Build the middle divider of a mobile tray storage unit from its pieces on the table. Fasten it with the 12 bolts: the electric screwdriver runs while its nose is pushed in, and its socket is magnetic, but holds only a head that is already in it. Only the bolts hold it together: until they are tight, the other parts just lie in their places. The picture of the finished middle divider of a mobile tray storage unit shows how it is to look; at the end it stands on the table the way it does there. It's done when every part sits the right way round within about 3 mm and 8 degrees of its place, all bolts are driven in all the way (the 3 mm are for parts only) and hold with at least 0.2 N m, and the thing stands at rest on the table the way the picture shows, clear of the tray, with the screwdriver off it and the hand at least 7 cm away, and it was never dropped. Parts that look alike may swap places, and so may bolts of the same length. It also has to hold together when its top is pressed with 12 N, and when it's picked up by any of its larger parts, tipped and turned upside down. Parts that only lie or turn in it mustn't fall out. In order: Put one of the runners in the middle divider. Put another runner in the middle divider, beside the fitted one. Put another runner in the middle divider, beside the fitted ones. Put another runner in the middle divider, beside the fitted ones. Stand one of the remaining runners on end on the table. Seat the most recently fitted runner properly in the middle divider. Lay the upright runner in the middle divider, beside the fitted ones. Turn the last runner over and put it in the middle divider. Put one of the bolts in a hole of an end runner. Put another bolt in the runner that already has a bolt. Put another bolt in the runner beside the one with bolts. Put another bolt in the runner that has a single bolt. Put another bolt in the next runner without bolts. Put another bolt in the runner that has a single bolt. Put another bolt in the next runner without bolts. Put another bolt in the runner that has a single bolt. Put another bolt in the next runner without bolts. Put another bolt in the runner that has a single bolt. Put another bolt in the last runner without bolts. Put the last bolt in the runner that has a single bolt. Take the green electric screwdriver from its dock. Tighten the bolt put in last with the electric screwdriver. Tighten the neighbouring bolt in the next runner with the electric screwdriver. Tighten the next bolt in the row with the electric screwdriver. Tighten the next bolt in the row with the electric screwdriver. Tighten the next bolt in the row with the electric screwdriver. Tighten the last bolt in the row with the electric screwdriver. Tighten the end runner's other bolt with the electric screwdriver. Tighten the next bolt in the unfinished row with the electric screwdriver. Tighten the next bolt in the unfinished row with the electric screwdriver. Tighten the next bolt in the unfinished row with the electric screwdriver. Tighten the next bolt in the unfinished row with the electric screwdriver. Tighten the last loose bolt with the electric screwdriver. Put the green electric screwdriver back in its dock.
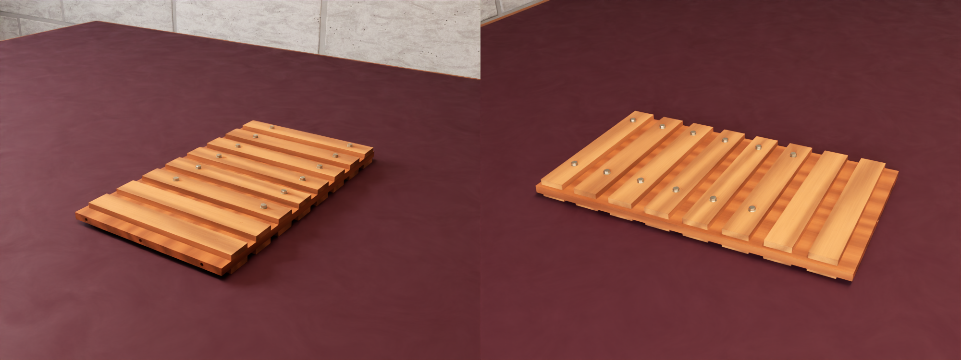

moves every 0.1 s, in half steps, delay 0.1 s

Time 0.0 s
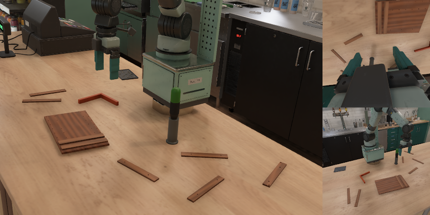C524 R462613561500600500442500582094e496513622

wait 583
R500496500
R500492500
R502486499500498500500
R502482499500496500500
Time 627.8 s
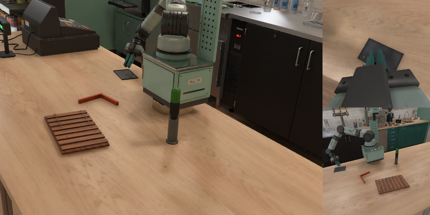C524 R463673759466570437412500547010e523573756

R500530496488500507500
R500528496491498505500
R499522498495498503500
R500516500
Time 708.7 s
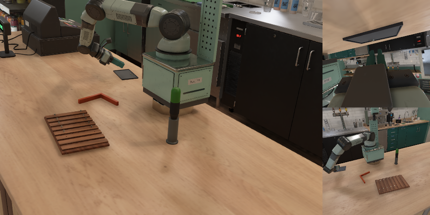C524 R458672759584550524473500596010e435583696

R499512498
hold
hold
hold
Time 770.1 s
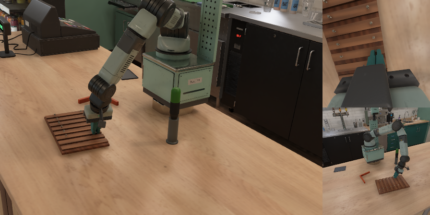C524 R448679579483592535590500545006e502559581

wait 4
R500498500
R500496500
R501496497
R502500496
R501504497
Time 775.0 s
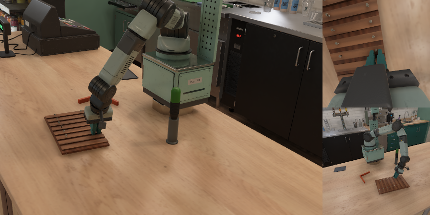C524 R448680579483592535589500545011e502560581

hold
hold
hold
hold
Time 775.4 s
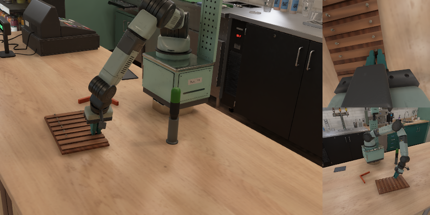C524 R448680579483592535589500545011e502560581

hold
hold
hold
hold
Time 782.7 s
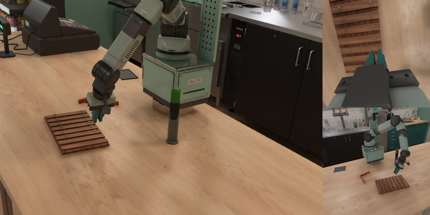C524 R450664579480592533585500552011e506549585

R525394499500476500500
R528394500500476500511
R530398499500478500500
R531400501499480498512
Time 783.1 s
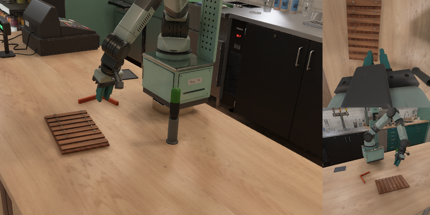C524 R456641579475593528575500566022e515530595

R537402499499480498500
R542408501499480498520
R557422499498478497500
R571436498497474495526
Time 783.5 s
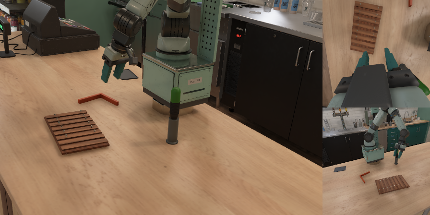C524 R464622579472593523565501576054e522517610

R589460497497472490500
R598480498496470489508
R606494496494470485500
R612502497493470483500e499476554
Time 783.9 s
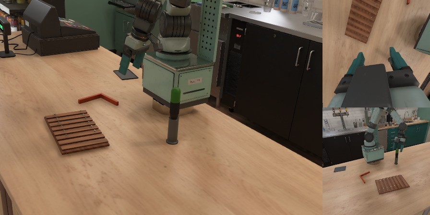C524 R482614578475596514548500588076e526508625

R613510499492472482500e485480546
R610516503492474479500e480486537
R608516502493478476500
R599514500494480478500e492494514
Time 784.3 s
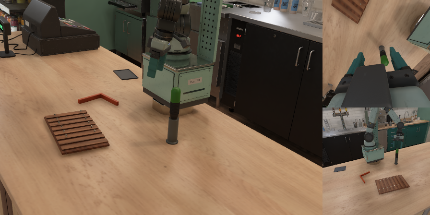C524 R505617578486599504529500596076e525503634

R583512500495482480500
R564512499497486483500
R539512500497492488500
R522510499
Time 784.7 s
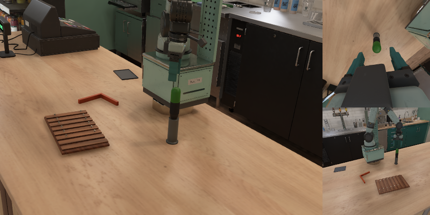C524 R521619578498600500518500598076e524503636

hold
hold
R500500500
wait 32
R500502500
R500506500
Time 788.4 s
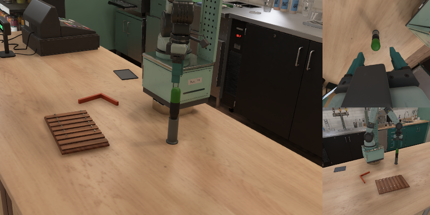C524 R523620578500600500517500598076e524503635

R500512500
R497522499
R497532499
R497538499
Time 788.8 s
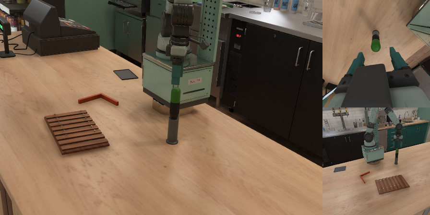C524 R523622578500600500517500598076e525504633

R498540501500500500496
R498538501
R500536500500500500494
R500538500
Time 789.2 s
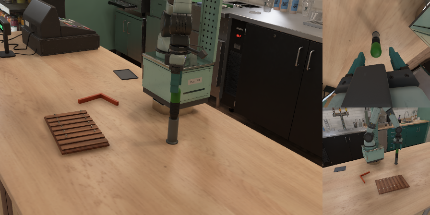C524 R522630578500600500517500598072e525506627

R500542500
R500546500
R500546500
R501540502
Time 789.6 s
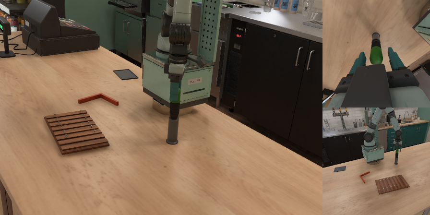C524 R522639578500600500517500598067e525510620

R501530502
R500520500
R499510498
hold
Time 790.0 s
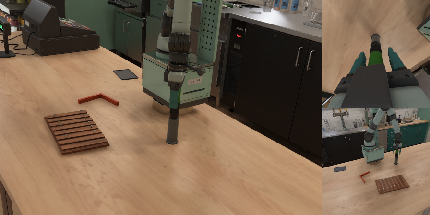C524 R522646578500600500517500599067e525514614

R500500500
R500500500500500500460
R500500500500500500460
R500500500500500500460
R500500500500500500460
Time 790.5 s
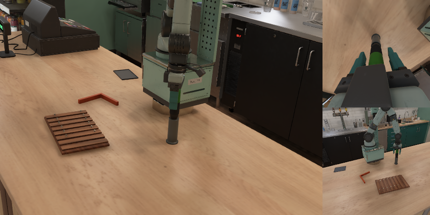C524 R522646578500600500517500598060e525514614

R500500500500500500460
R501500502500500500490
R501500502500500500490
R501500502502500499490
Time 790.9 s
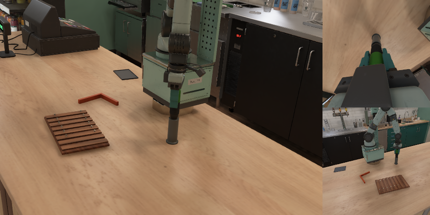C524 R522646578500600500517500598036e525514614

hold
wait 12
R501498502
R501488502
R499474503
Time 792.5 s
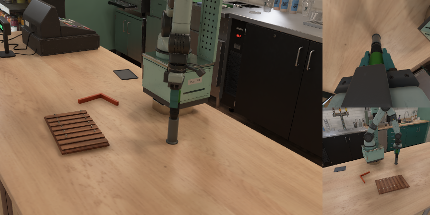C524 R522646578500600500517500598036e525514614

R499454503
R497436499
R499422498
R500416500
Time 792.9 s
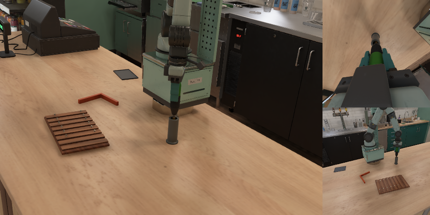C524 R522638578500600501517500598036e525510621

R500416500
R493418500
R482434501500504500500
R463452503500510500500
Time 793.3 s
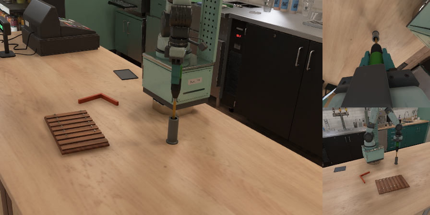C524 R522621579500600500517500599036e524503635

R439478506500516500500
R419500508500520500500
R409516507500524500500
R400524507500526500500
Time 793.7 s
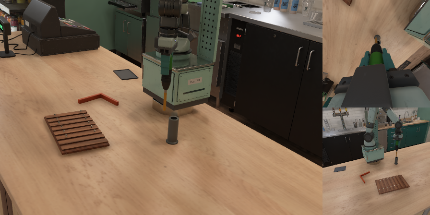C524 R510616580500600500527500596036e521502639

R398528508500526500500
R400528507498526501500
R396530508499528503500
R395530506501528502500
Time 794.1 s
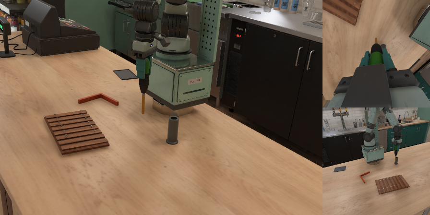C524 R490621581501600500544500590036e515504632

R399526506500526500500
R398524504500526500500
R400524507500526500500
R406526509500526500500
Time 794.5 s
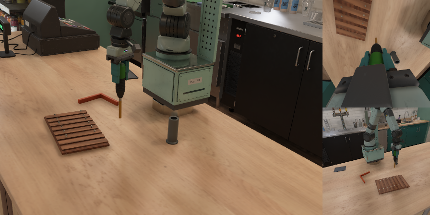C524 R468627582500600500561500579036e506509624

R410530508498524501500
R419532508499520503500
R441532506501514502500
R463528503500510500500
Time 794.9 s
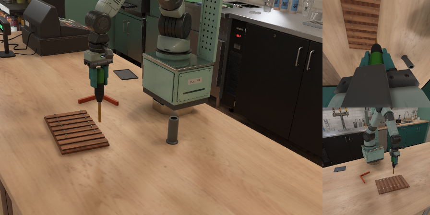C524 R450634584500600500574500568036e495516617

R484522500
R495512499
hold
R500500500
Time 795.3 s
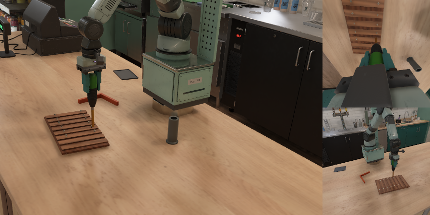C524 R445639584500600500576500564036e490520615

hold
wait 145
R504498495
R508500491501500502500
R513502486
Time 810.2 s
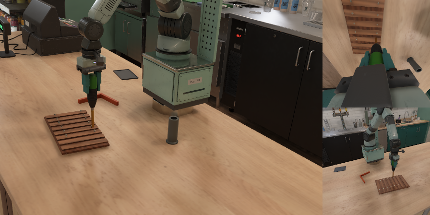C524 R445639584500600500576500564036e490520614

R511502487
R507504489
R503506494
R501506497
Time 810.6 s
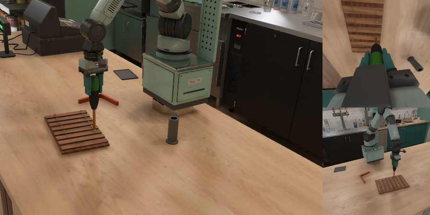C524 R447640581499600500576500565036e492521612

R500504500
hold
hold
R500504500
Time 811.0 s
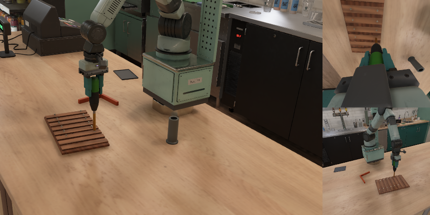C524 R447641581499600500576500564036e492521612

hold
hold
hold
hold
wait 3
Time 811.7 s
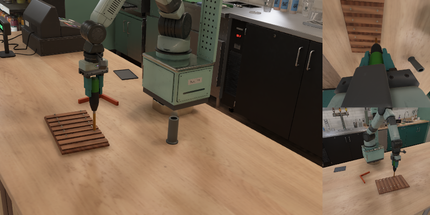C524 R447641581499600501576500565036e492521612

hold
R501502502
hold
R501504502
hold
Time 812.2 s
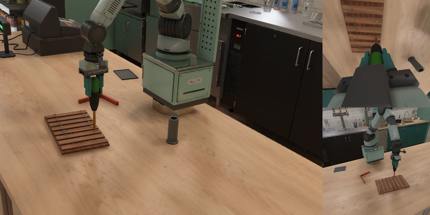C524 R447641581499600500576500565036e492521612

hold
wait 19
R499506503
hold
R499506503503500501500
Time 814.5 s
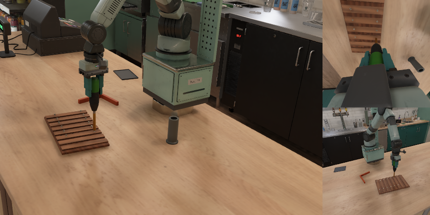C524 R447642581499600500576501565036e491521612

hold
hold
hold
R501504502
R501506502
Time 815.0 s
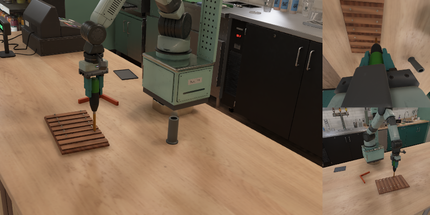C524 R447642581499600501576500565036e491521612

hold
hold
hold
R498506501
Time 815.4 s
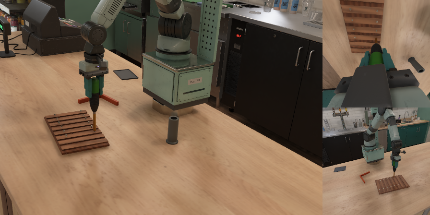C524 R447642581499600501576500565036e491522612

hold
hold
hold
R499506503
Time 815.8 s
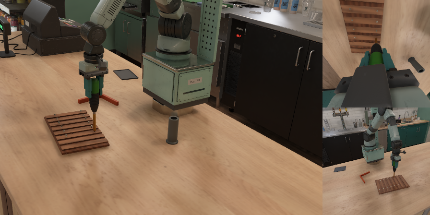C524 R447642581499600501576500565036e491522611

hold
hold
hold
R501506502
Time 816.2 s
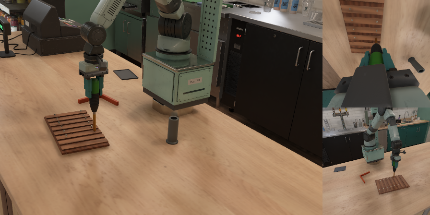C524 R447642581499600501576500565036e491522611

hold
hold
R499506503
hold
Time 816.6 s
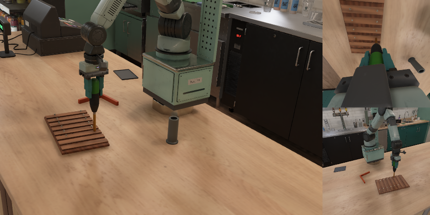C524 R447643581499600501576500565036e491522611

hold
hold
hold
R499506503
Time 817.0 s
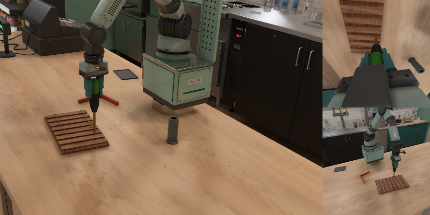C524 R447643581499600501576500565036e491522611

hold
hold
hold
R500506500
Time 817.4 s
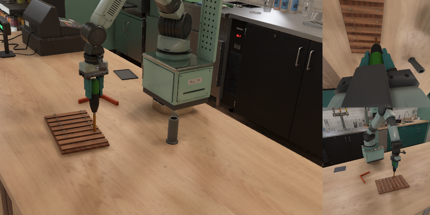C524 R447643581499600501576500565036e491522611

hold
R499506503
R499506503
hold
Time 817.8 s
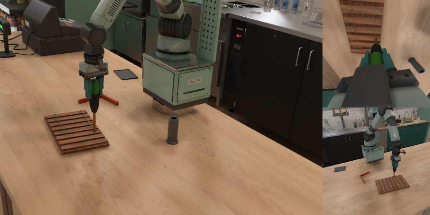C524 R447643581499600501576500565036e491522611

hold
hold
hold
R499506503
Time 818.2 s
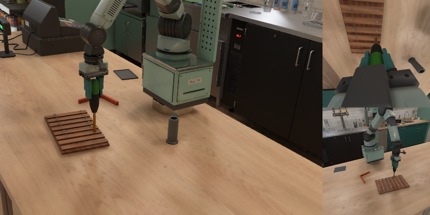C524 R447643581499600501576500565036e491522611

hold
hold
hold
R501506502
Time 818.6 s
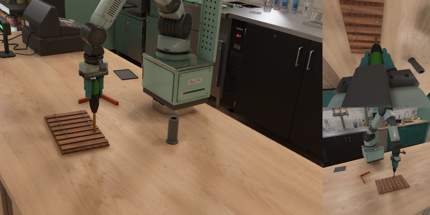C524 R447643581499600501576500565036e491522611

hold
hold
R499506503
hold
hold
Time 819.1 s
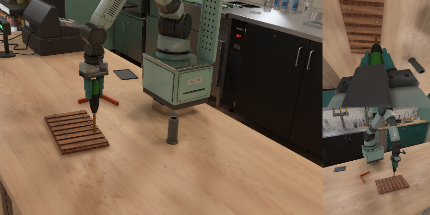C524 R447643581499600501576500565036e491522611

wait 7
Re510508485
hold
hold
hold
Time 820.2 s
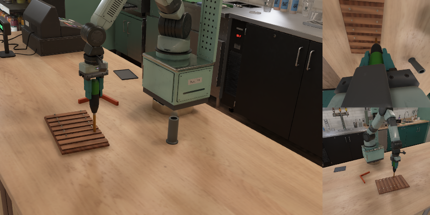C524 R447644581499600501576500565036e492523610

R499506503500500500500
R498504504499500498500
R492500507494500494500
R484502516487500489500
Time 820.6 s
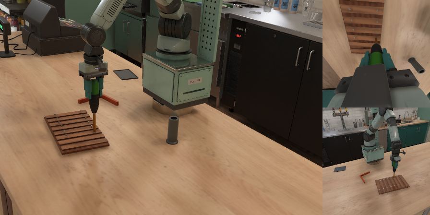C524 R447643582500600500576500565036e491523610

R477504525478500483500
R471506530475502480500
R471508533473502477500
R470512536473502477500
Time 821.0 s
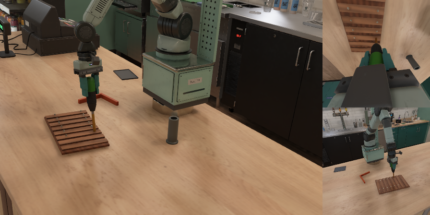C524 R443644586511599487576500565036e480522620

R473514534474500478500
R478510526478500483500
R483502519486500487500
R490488510
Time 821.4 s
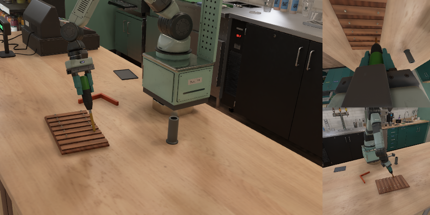C524 R437646593526591468576500565036e464526633

R497480506501500502500
R503478501513500511500
R508478498522500517500
R510480494526500522500
